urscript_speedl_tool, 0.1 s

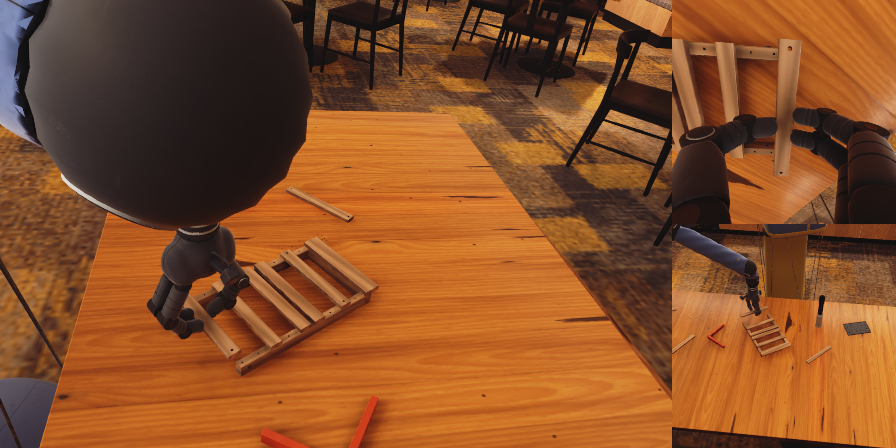R -149 644 607, 0 100 0, -75 0 -67, 15, tips 0 -19 158, 15 19 160, -15 19 160. Base. Camera 708, 6 58 81, 100 -10 0

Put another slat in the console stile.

speedl(in_tool([-0.009, -0.048, 0.053, 0.00, 0.00, 0.00]), a=5)
rq_move(254)
set_thumb([0.000, 0.000, 0.000])
set_index([0.000, -0.009, 0.000])
set_middle([0.000, 0.000, 0.000])
set_base([0.000, 0.000, 0.00])
